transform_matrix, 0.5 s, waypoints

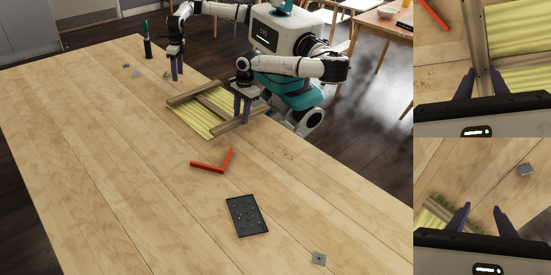R 505 -180 84, 1 0 -100, -67 -74 -1, 62. L 388 242 64, 1 0 -100, 22 -98 0, 40. Base. Camera 950 1107 839, -32 -69 -65, -90 43 -1
right matrix: 0.744 -0.669 0.009 0.505 -0.669 -0.744 0.001 -0.180 0.006 -0.006 -1.000 0.084; gripper: 0.062
left matrix: 0.975 0.222 0.012 0.388 0.222 -0.975 0.001 0.242 0.012 0.002 -1.000 0.064; gripper: 0.040
base: 0.000 0.000 0.000

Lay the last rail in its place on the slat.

right matrix: 0.744 -0.668 0.009 0.505 -0.668 -0.744 0.001 -0.180 0.006 -0.007 -1.000 0.084
left matrix: 0.975 0.222 0.001 0.394 0.222 -0.975 -0.004 0.220 0.000 0.004 -1.000 0.060; gripper: 0.000
